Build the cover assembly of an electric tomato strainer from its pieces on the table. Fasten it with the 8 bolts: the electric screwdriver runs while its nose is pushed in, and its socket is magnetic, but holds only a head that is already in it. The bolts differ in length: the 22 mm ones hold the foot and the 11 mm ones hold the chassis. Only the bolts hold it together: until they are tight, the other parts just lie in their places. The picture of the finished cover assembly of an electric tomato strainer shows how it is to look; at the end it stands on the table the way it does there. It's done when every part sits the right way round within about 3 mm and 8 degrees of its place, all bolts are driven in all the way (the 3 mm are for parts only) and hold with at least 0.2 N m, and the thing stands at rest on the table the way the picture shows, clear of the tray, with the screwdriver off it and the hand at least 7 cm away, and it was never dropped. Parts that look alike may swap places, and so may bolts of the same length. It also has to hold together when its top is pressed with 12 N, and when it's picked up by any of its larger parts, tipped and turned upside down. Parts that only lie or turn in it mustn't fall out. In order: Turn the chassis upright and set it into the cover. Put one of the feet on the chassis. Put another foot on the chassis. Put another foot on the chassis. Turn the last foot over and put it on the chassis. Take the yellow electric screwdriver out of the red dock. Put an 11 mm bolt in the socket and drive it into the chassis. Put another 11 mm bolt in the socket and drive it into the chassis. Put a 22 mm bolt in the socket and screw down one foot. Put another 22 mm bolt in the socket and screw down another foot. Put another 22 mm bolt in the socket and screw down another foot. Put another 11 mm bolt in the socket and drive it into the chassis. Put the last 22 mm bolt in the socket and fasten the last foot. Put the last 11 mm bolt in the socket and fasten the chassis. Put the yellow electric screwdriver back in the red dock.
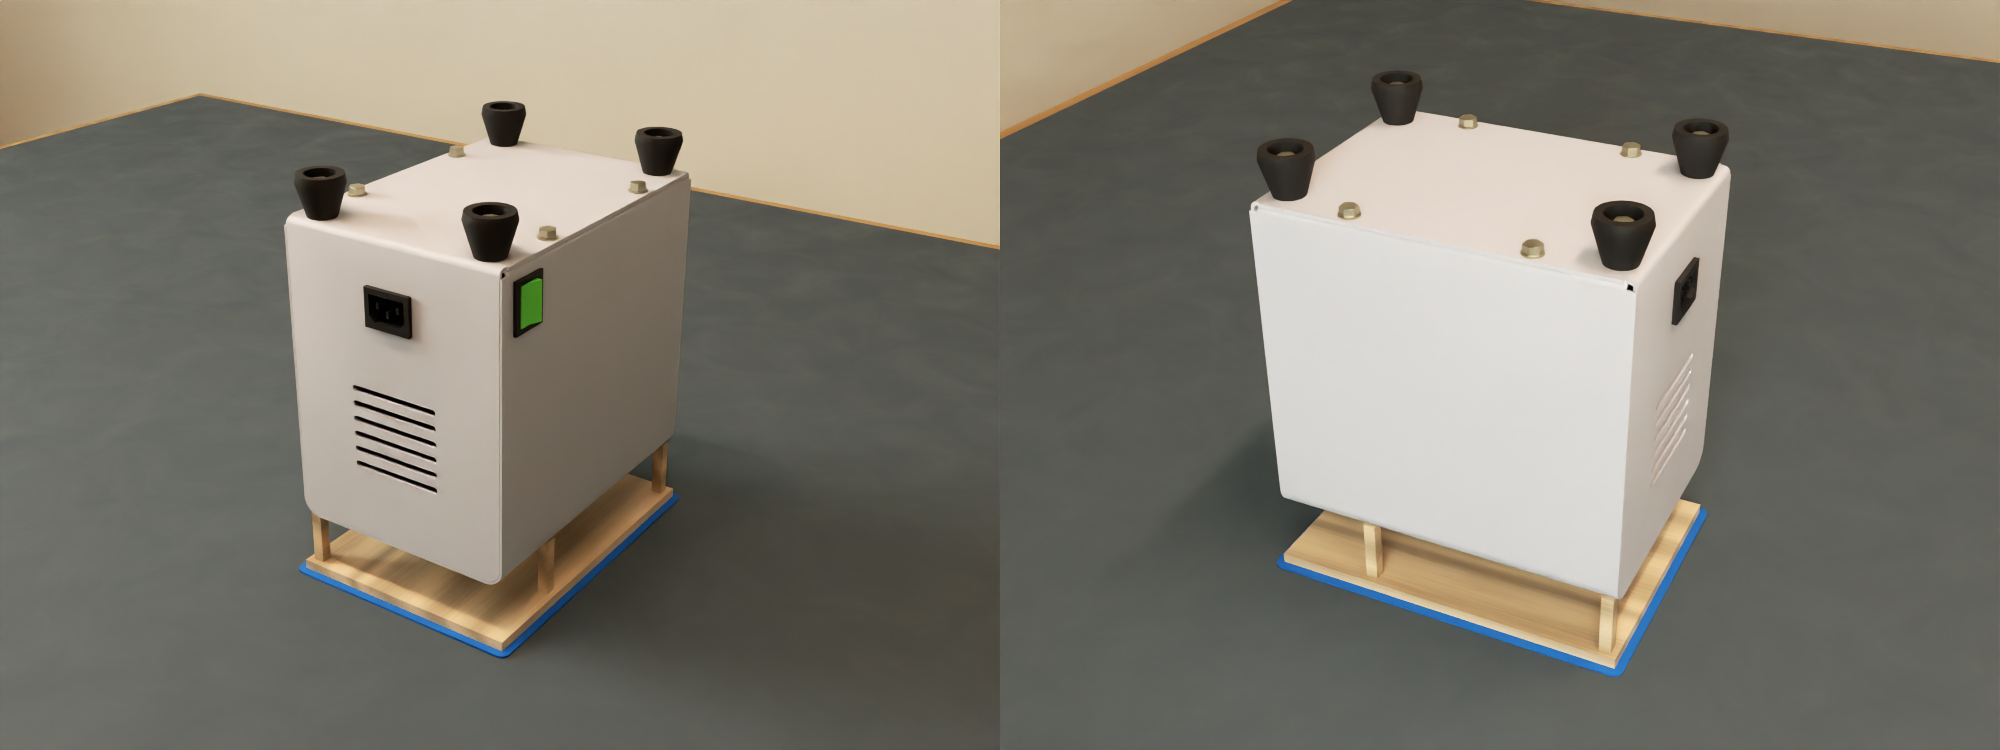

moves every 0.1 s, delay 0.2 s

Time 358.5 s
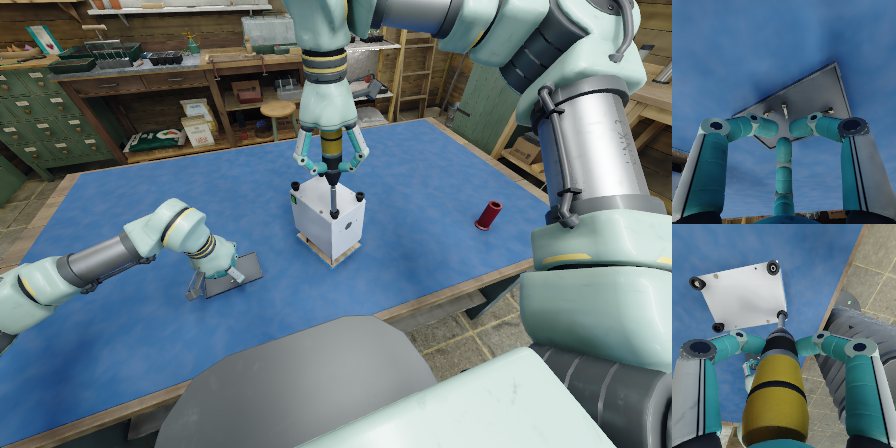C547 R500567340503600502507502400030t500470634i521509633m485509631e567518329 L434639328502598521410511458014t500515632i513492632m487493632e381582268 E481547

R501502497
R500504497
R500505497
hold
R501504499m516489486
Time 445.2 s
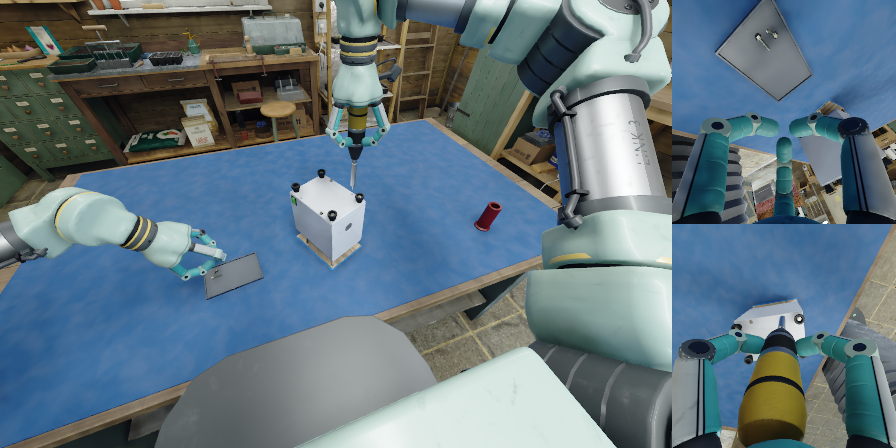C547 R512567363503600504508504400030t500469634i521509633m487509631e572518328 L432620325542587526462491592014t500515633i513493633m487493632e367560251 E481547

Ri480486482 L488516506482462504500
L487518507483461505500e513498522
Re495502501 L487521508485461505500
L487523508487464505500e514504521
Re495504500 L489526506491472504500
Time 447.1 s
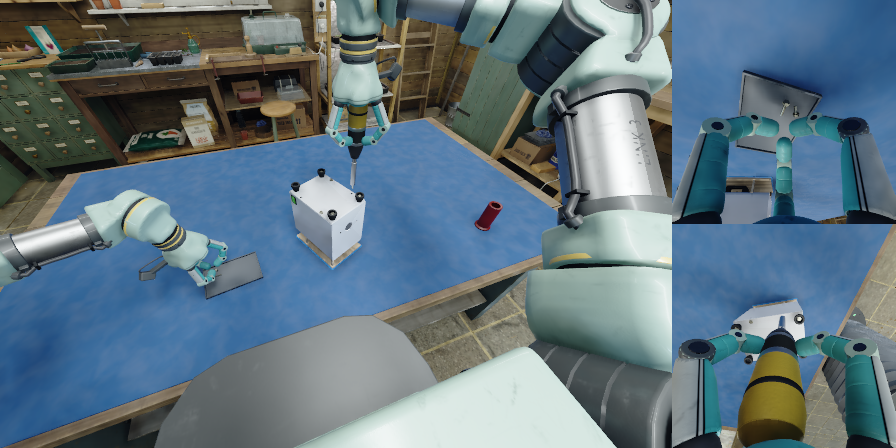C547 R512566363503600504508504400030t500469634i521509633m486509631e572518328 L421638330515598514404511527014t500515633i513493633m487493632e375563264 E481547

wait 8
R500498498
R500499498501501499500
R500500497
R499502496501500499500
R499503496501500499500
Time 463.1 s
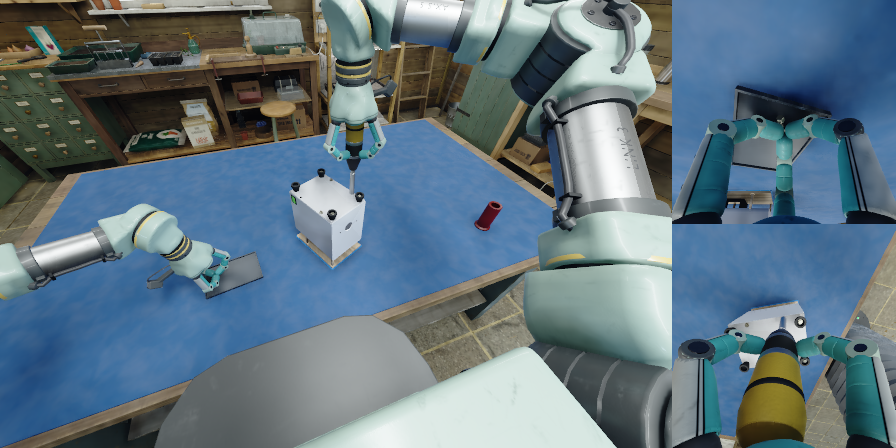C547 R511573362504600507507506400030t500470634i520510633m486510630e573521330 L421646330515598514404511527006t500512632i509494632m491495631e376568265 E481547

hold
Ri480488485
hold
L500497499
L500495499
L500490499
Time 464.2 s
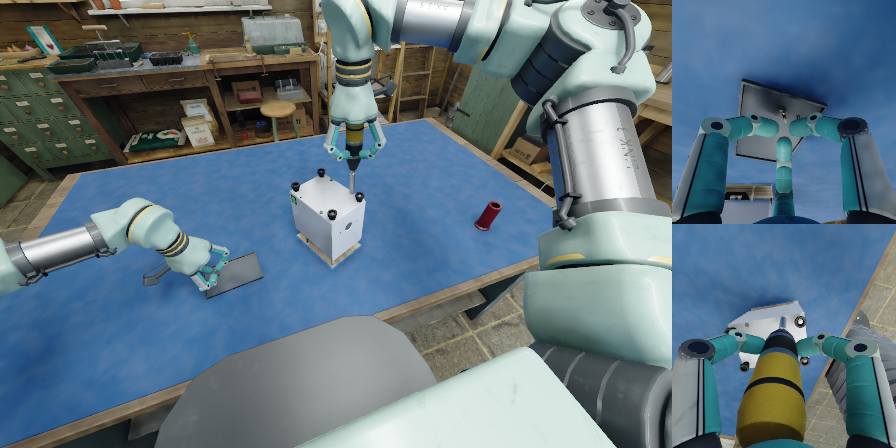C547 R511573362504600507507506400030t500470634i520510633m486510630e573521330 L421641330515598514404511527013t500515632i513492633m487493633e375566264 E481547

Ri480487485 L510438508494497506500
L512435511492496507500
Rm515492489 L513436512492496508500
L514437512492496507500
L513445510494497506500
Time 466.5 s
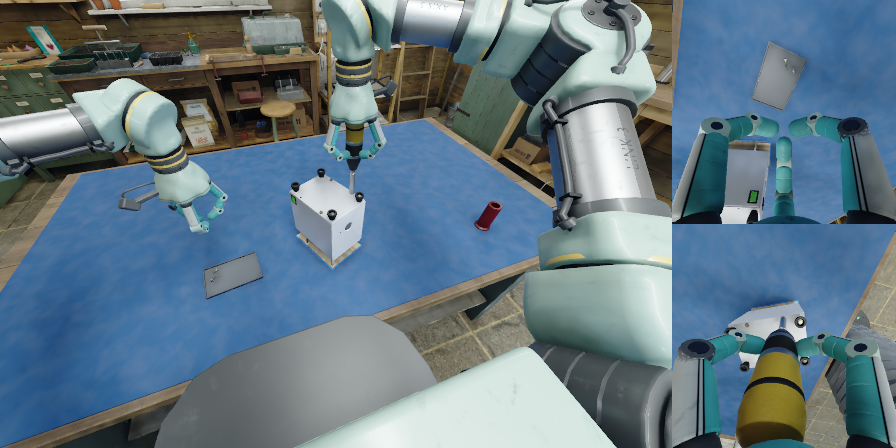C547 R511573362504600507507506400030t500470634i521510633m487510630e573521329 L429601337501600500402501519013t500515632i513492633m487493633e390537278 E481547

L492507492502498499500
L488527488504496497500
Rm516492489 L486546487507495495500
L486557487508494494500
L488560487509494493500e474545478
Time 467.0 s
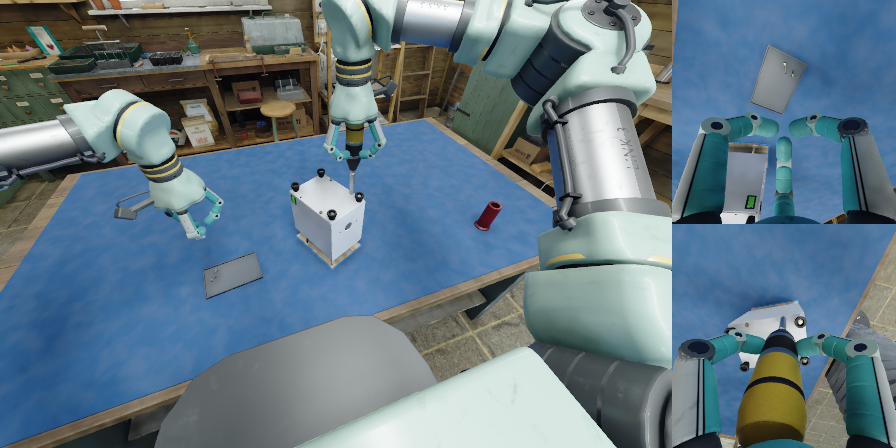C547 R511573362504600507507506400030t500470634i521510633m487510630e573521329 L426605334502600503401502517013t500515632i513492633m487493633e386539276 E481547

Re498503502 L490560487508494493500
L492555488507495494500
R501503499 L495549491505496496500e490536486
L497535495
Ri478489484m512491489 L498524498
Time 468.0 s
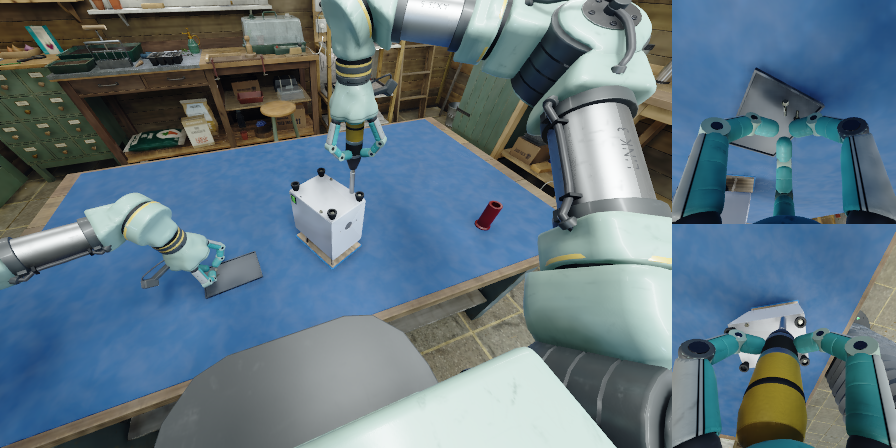C547 R511573362504600507508506400031t500470634i523507633m490513630e573521329 L421638329512598517401510508013t500515632i513492633m487493633e375564264 E481547

hold
Ri476492484m511485489
Ri476493484m510485489
hold
Rm511485489
hold
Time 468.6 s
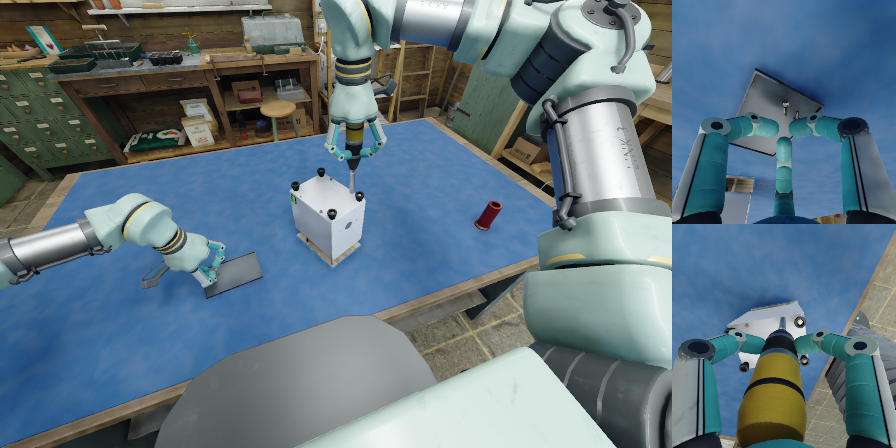C547 R511573362505600507507506400031t500470634i522507633m489513630e572521330 L421638329512598517401510508013t500515632i513492633m487493633e375564264 E481547

Rm512485488
hold
Ri477493484
Rm512484488
hold
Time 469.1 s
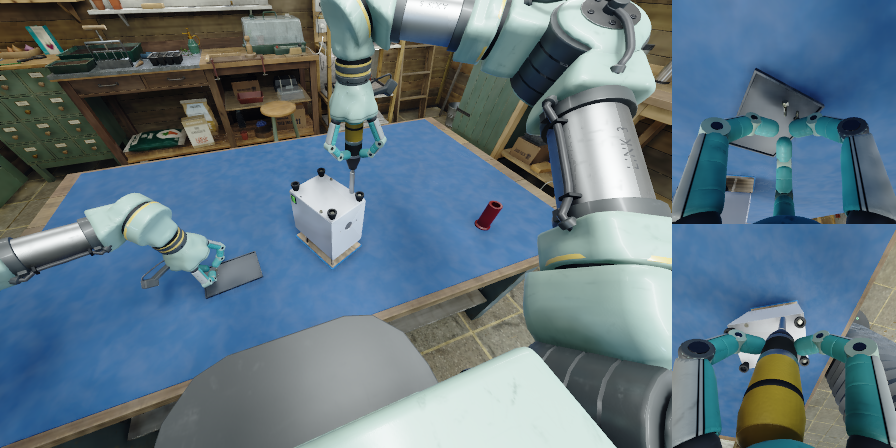C547 R511573362505600507507506400031t500470634i521508633m487512630e572521330 L421638329512598517401510508013t500515632i513492633m487493633e375564264 E481547

hold
hold
Ri479492485
hold
hold
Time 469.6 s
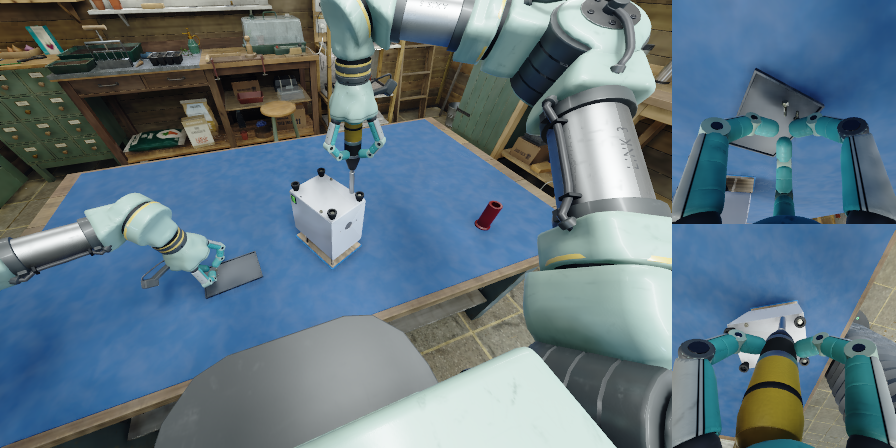C547 R511573362505600507507506400031t500470634i519509633m485512631e572521330 L421638329512598517401510508013t500515632i513492633m487493633e375564264 E481547

L501500499
R501500500 L500503499500499500500
R501498500 L500507499500498500500
R501494500 L499512500501497500500
R501491499i481491486 L499515499501496500500
R501489499 L499516498
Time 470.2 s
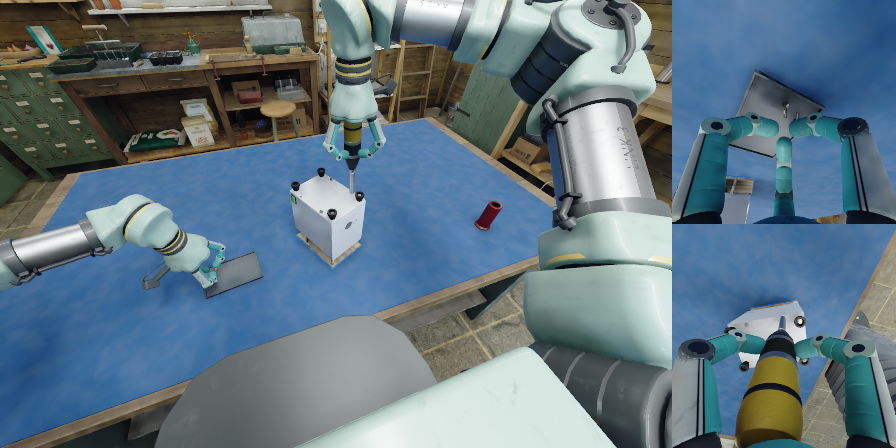C547 R511572362504600506507506400031t500470634i518510633m484511631e573521330 L421640329511598517401510507013t500515632i513492633m487493633e375565264 E481547

R500486498 L499513497500497500500
R500487498 L499508497
R500491498m516486486 L500504498
Ri483490486
hold
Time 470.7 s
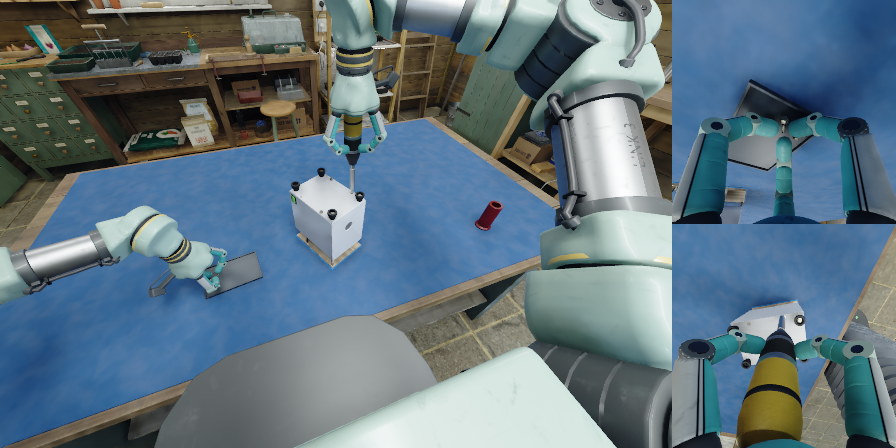C547 R511569362504600506507506400031t500470634i517510633m483511632e572519328 L420646329511598517401511503013t500515632i513492633m487493633e375568263 E481547

Rt500517491
Rm517486485 L500499499
hold
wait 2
Ri484490487
L500500499t500501501
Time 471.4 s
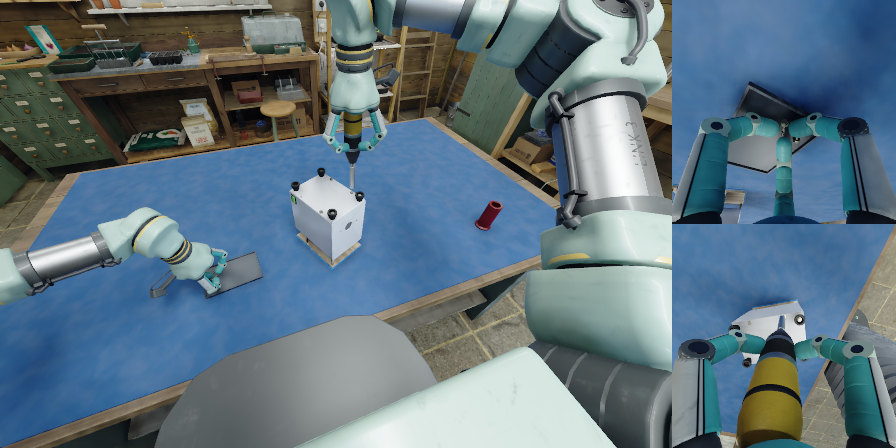C547 R511568362504600507507506400031t500470634i517510633m483511632e572519328 L420646329511598517401510503013t500515632i513492633m487493633e375569263 E481547

hold
Rm518486484 Lt500497501i497502500m503502500
Lt500495501i496503500m504502500
Lt500495500i496503500m505502500
Ri485490487 Lt500495500i495503500m505502500
Lt500495500i495502500m504502500
Ri485489488 Lt500495500i498501500m504502501
Rm518486483 Lt500499499i499501499m500501500
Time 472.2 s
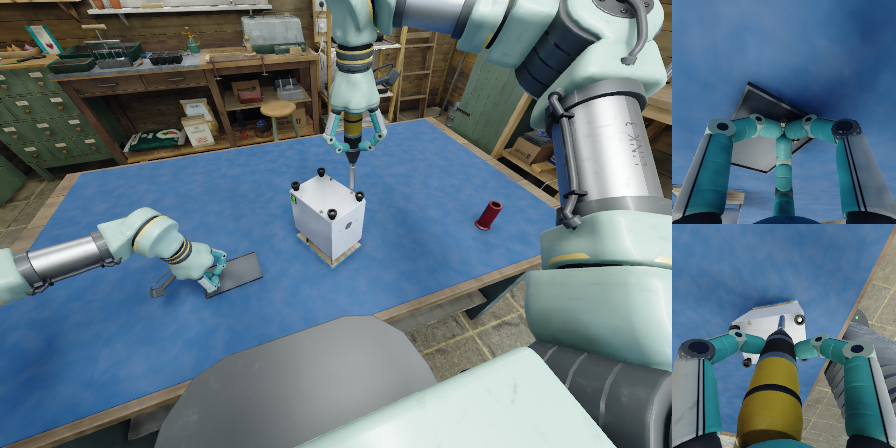C547 R511568362504600507507506400031t500470634i517510633m484511632e572519328 L420646329511598518401510503003t500509633i509495633m492495632e375569263 E481547

Lt500497496i495504495m504503496
Ri485490488m519486483 Li494504495m504503496
Lt500495496i493504495m505503497
Lt500495498i494504497
Rm518486483
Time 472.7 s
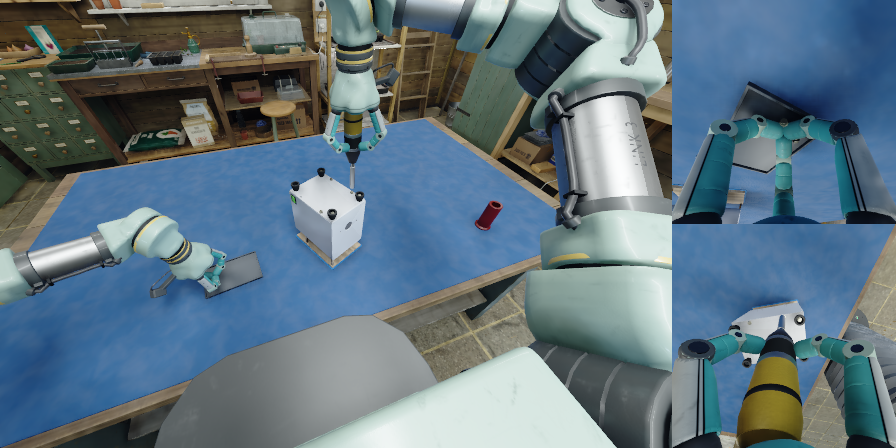C547 R511568362504600507507506400030t500469634i518509633m484511632e572519328 L420646329511598518401510503000t500508633i508495633m494496631e375569263 E481547

Li494504496
Rt500517492 Le501518496
Ri485490489
hold
Rm519486482
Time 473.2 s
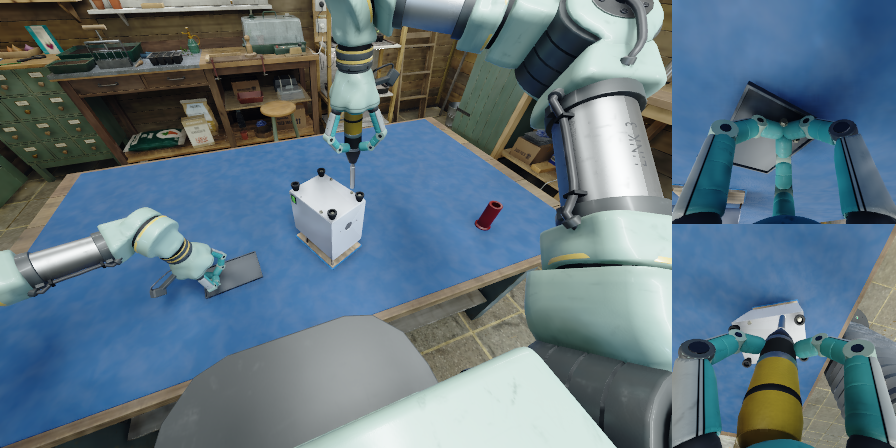C547 R511569362504600507507506400031t500469634i518509633m485511631e572519328 L420647329511598518401510503000t500508633i507495633m494496632e375570263 E481547

Lt500495497i493505495m505503497
Lt500494496i492506494m506504496
Li492506493
Lt500493495i491506493m507504495
Ri485491489m518485482 Li490507492m508505494
hold
Lt500492494i489508491m509506493
Lt500491493i488508490
Lm510506492
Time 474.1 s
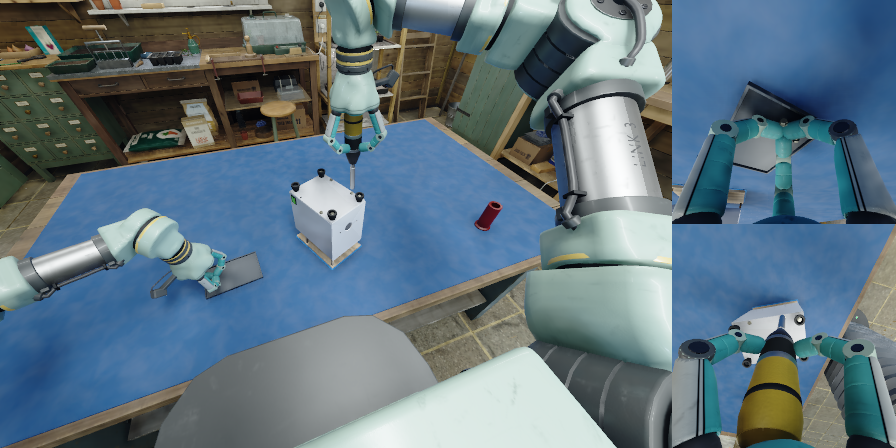C547 R511569362504600507507506400031t500469634i519509633m485511631e572519328 L420647329511598518401511503000t500507633i507495633m494496631e375574262 E481547

Lt500490493i487509489
Lt500490492i487509488m511507491
Lt500489492i486510488m512507490
hold
hold
hold
Rm518485481
hold
Ri486491490
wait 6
Li486510487
hold
Rm518484481
Ri486492490
hold
Rm517484481
hold
hold
Rm517485481
Ri486492491
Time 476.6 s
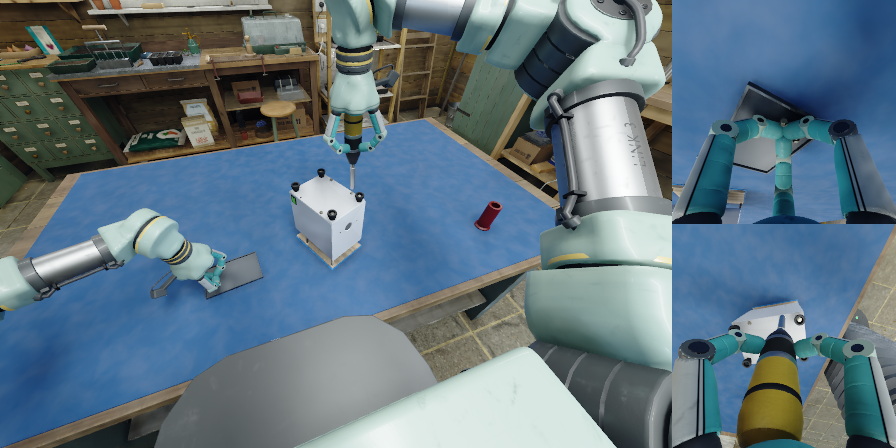C547 R511569362504600507507506400031t500469634i518509633m485511631e572519328 L420647329511598518401511503000t500507633i507495633m494496631e375574262 E481547

hold
hold
hold
hold
Ri487492491m517484481
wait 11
Rm517484480
hold
hold
hold
Ri487492492
hold
hold
hold
hold
Ri488492492
hold
hold
Li487511487
hold
hold
hold
hold
hold
Rt500517491
hold
hold
hold
hold
hold
R500497498
R500494499 L501498498
R500488498 L501493498
R497478496500498500500 L501482499500501500500
R492470490500492500500 L502470499501504499500t500491494i489509490m509506493
R484465479499481500500 L507462498504514499500t500494496i493508493m506504496
R476464471499470500500 L511461495506524498500t500496497i495506495m504503498
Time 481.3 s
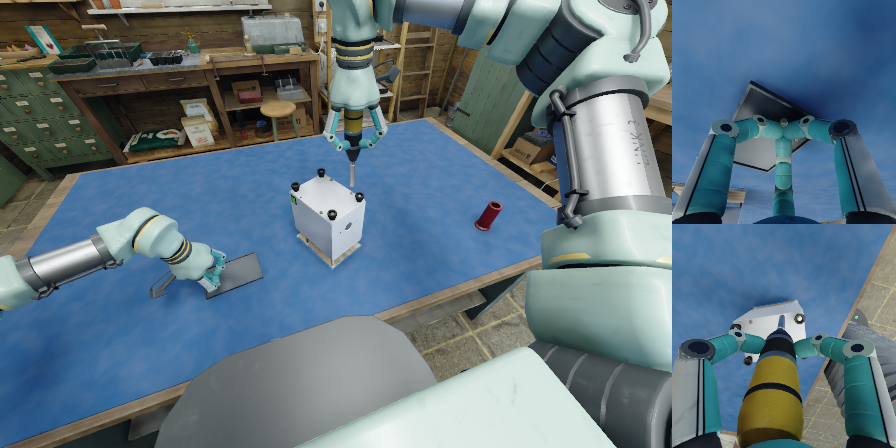C547 R511566362504600507508506400031t500469634i519509633m485511631e572517327 L420645328511598517401510503000t500507633i507495633m494496631e375573262 E481547

R472469466498462500500 L514465494509534498500
R471475465498458500500 L515471493511539498500
R472481467498457500500 L514476493513541498500
R473484468498456500500 L514478493514541499500m504503497
R474486469499456500500 L514480494515540499500t500494496i494506494m505503496
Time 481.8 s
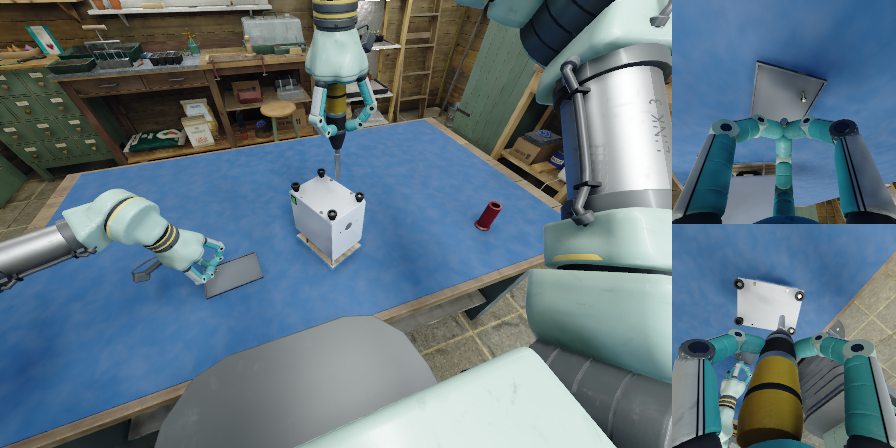C547 R502554352502600506547504412031t500469634i519509633m485511631e565508324 L425631328520596521408511538000t500508633i508496634m494497632e372566259 E481547

R475488468499456501500 L514481494517540500500i493507494e494494490
R474490467499457501500 L514482494518540500500t500493495i492507493m506504495
R472492466499458501500 L514482494519539500500t500495496i495505495m504502497
R468495463499459501500m517484479 L515483495520539501500
R467500462499463501500 L514484495522538501500
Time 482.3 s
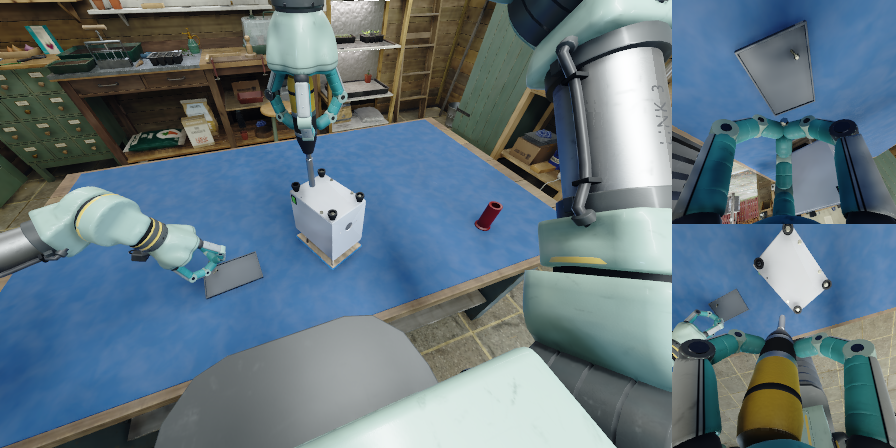C547 R490549338499600504591502458031t500469634i519509633m485511631e558504322 L431623325535590526445497584000t500508633i508496634m494497632e369563254 E481547

R471507466499473501500 L514485494523537501500t500495497
R478512474500483501500m517484480 L514485494524536502500
R487512484500492501500 L514485495525535502500
R494509492 L515485495527535503500
L515485496528534503500
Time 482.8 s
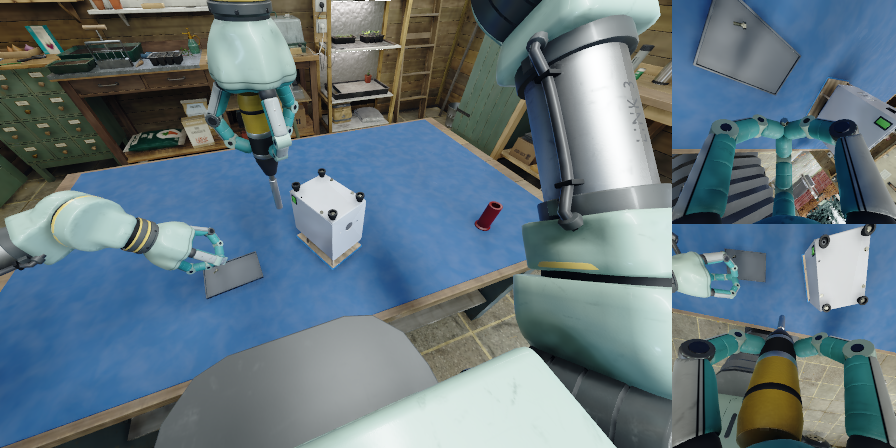C547 R477550324498600502600502504031t500469634i519509633m485511631e548503321 L437616324549582530496467594000t500508633i508496633m494497632e367564249 E481547

L515485496529533503500
L514486496529532503500
L514486496530531503500
Ri488492493 L515486495532530504500
L516486495533529504500
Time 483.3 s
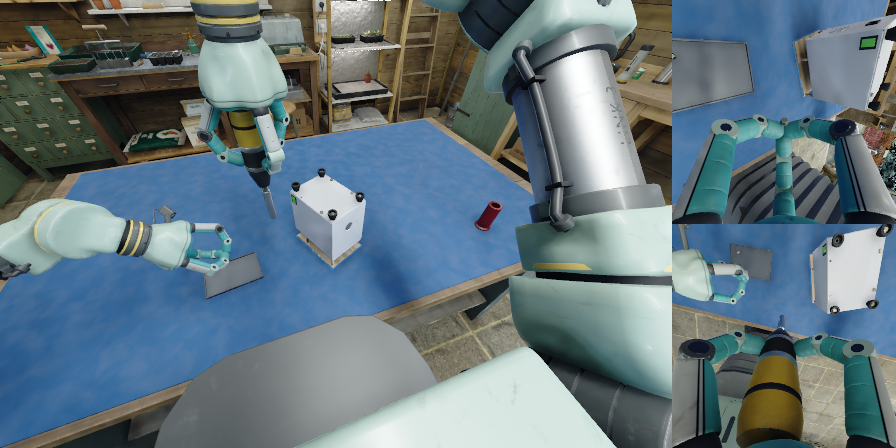C547 R475553322497600502600503507031t500469634i519509633m485511631e547505322 L443610323562571534540435565000t500508633i508496634m494497632e366566246 E481547

R502498499 L517485495534528504500
L518485495534527504500e500509498
L519484495535526504500
L520484495536524505500
L522483496537523505500
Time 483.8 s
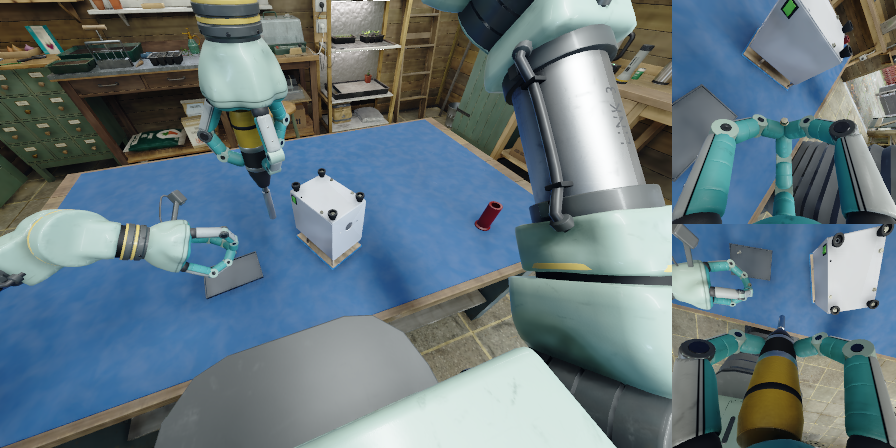C547 R475553322497600502600503507030t500469634i519509633m485511631e547505322 L449604321573558536560420507000t500508633i508496634m494497632e365570243 E481547

L524483496537522505500
L527483497537520505500
L529483498533517504500
L530484500525512503500
L527486501515507501500
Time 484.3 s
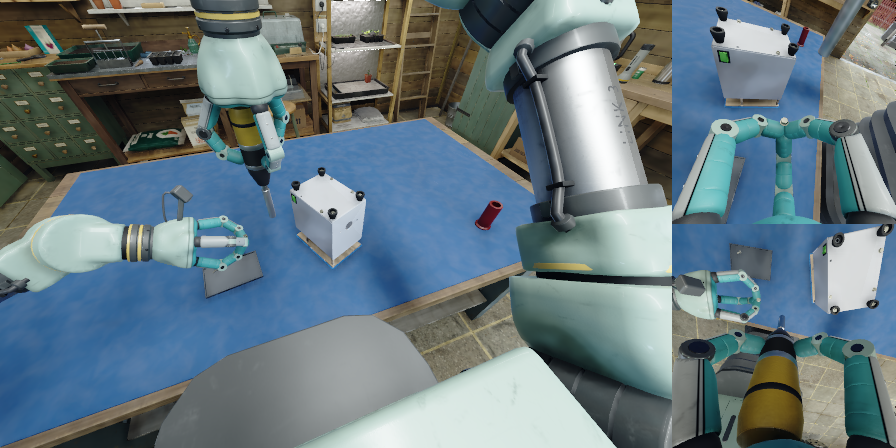C547 R475552322497600502600503507030t500469634i519509633m485511631e547504322 L459596320581544537558437448000t500508633i508496634m494496632e366575244 E481547

L521490501508504500500
L514494501503501500500
L508497500
hold
hold
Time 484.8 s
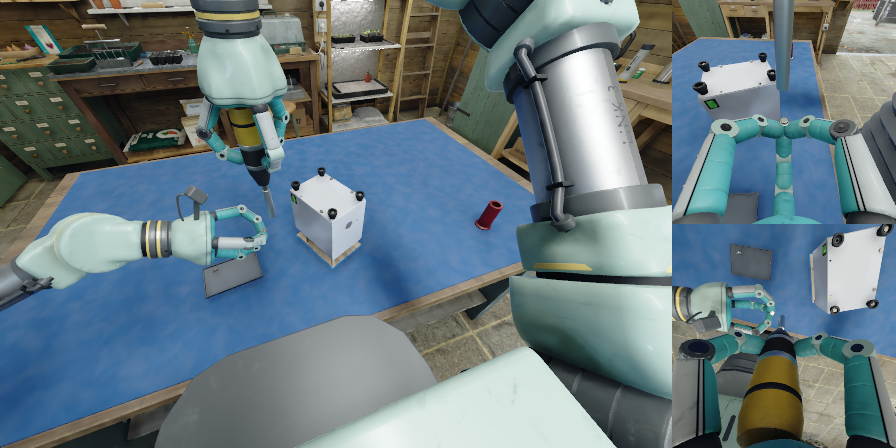C547 R475552322497600502600503507030t500469634i519509633m485511631e546504322 L468591321585537538552454428000t500508633i508496634m494496632e369577249 E481547

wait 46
Rm517483480
hold
hold
hold
hold
hold
hold
hold
hold
hold
hold
hold
hold
hold
hold
Li494504496
hold
hold
hold
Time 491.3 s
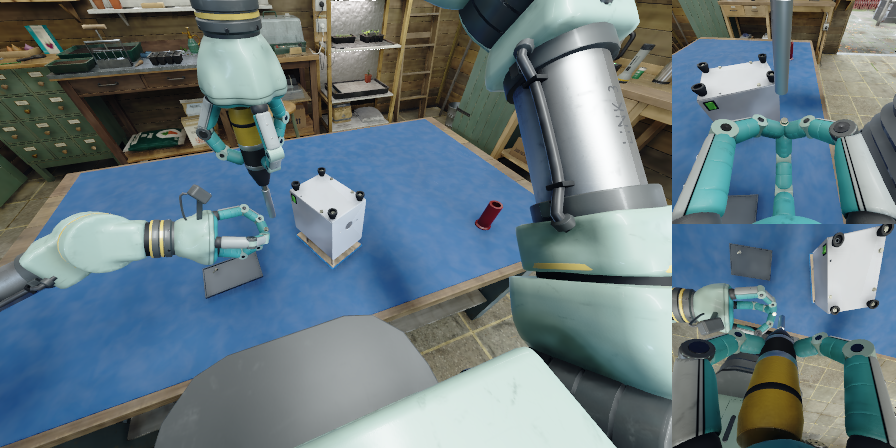C547 R475552322497600502600503507030t500469634i519509633m485511631e547504322 L469591321585537538552454429000t500508633i508496634m494496632e369577250 E481547

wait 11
R501498498
R499500498
R496503496
R492508495
R490511493
R491512494499500500500
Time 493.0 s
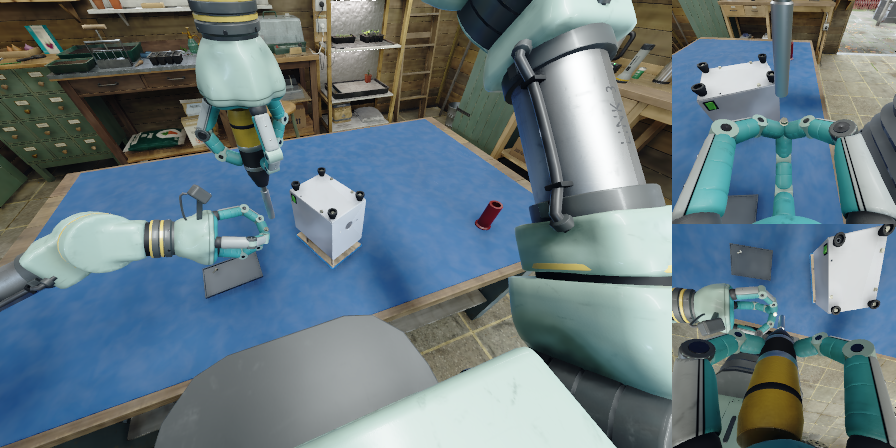C547 R475553322497600502600503507030t500469634i519509633m485511631e546505322 L469591321585537538552454429000t500508633i508496634m494496632e369577250 E481547

R494510496
R498506497 L502498499
R500503498500502500500
R502500498500509500500
R501499498500517500500 Li495505495
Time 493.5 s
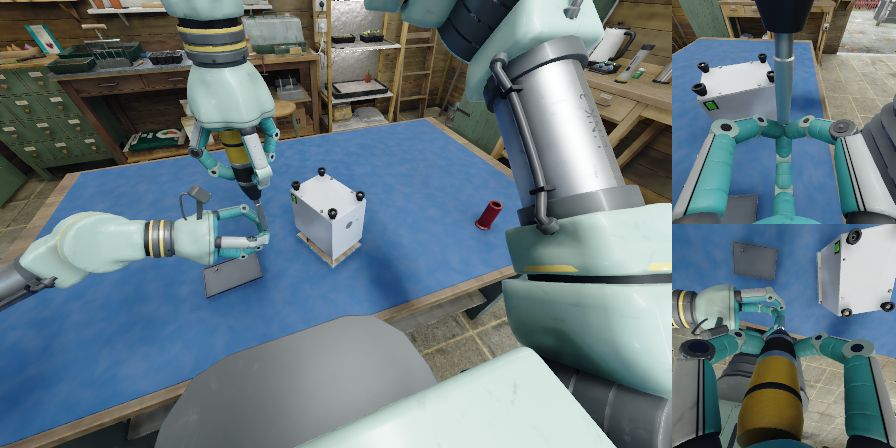C547 R471558320497600501600503507030t500469634i519509633m485511631e542508324 L469591321585537538552453429000t500508633i507496634m494496632e369577250 E481547

R501499497500522501500
R501499497500523501500i489492493 Lt500495496i494506495m505503497
R501499497500523500500 Lt500494495i493506494m505504496
R501499498500524500500 Lm506504495
R500498498500524500500 Lt500493495i492507493m507504495
